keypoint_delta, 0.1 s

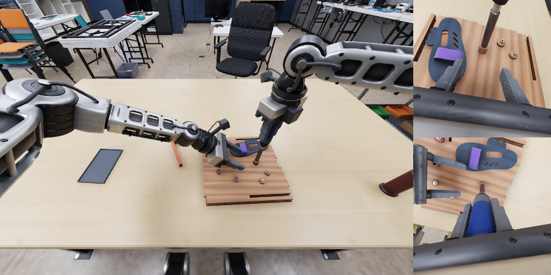R 181 307 303, -1 100 2, 86 -1 50, 32. L 113 428 301, 82 57 0, 0 0 -100, 64. Base. Head 0 47. Camera 1244, 0 73 68, 100 0 0

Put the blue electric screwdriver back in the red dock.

R500497500509500505491500495 L500500500 B500500500
